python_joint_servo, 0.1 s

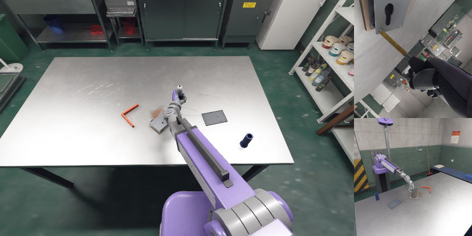R joints -25 67 66 -102 -39 18, 716 123 160, 62 -78 -9, 76 62 -18, 0, tips 37 65 102, 19 31 73, 5 29 74, -8 26 69, -20 27 69. Torso joints 685. Base. Head 1 55. Camera 28 173 894, 57 1 -82, 2 -100 0
arm.servo_j([-0.433, 1.175, 0.066, -1.784, -0.679, 0.317])
arm.gripper.move(0.000)
arm.move_thumb(0.037, 0.065, 0.102)
arm.move_index(0.019, 0.031, 0.073)
arm.move_middle(0.005, 0.029, 0.074)
arm.move_ring(-0.008, 0.026, 0.069)
arm.move_little(-0.020, 0.027, 0.069)
torso.move(0.685)
base.move(0.000, 0.000, 0.000)
head.move(0.017, 0.960)

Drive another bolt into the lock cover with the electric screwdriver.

arm.servo_j([-0.435, 1.177, 0.065, -1.786, -0.682, 0.315])
arm.move_thumb(0.034, 0.070, 0.099)
arm.move_index(0.020, 0.030, 0.065)
arm.move_ring(-0.007, 0.029, 0.052)
arm.move_little(-0.017, 0.027, 0.051)
head.move(0.016, 0.960)
